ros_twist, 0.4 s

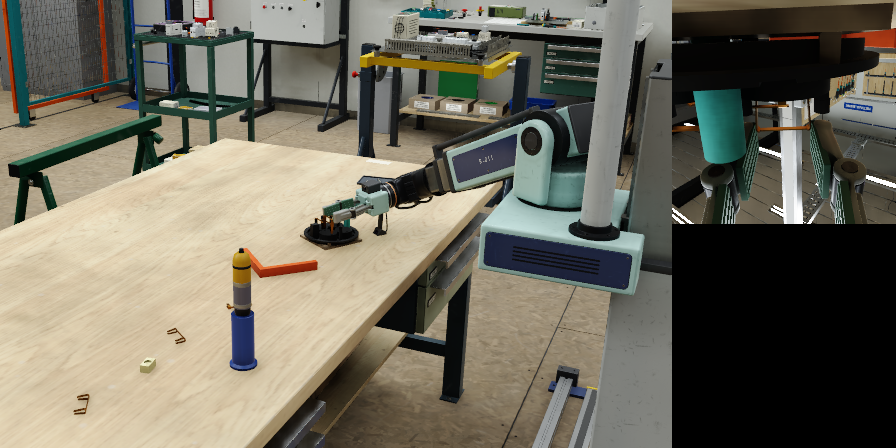R 568 -64 833, 56 81 -14, -82 57 -1, 36. Base. Camera -197 1681 1488, 38 -86 -34, -91 -41 2

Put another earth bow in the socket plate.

twist: {linear: {x: 0.000, y: 0.000, z: -0.011}, angular: {x: 0.00, y: 0.00, z: 0.00}}
gripper: {position: 0.030}
cmd_vel: {linear: {x: 0.000, y: 0.000}, angular: {z: 0.000}}
